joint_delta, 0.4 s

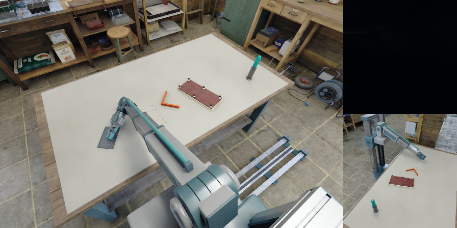R joints 0 66 160 159 56 -111 54, 642 174 22, -54 77 -34, -82 -58 1, 10. Torso joints 680. Base. Camera 18 130 902, 51 -33 -79, -54 -84 0

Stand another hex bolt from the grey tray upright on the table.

R500498501501500501499500 B500500500
